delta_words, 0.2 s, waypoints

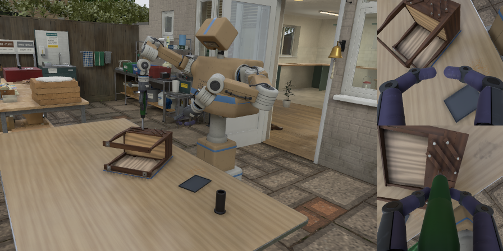R -242 356 1579, -1 100 -1, 17 1 99, 23, tips 0 -20 145, 0 19 146. L -16 374 1309, -41 71 58, 89 18 41, 10, tips 0 14 130, 0 -13 130. Base. Camera 654, 1 28 96, 100 -4 0

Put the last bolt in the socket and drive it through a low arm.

R up 5 away 2 tipaway 0 close 14t500504499i500494499 L right 0 tipaway 0 open 1t500500500i500500500 B500500499
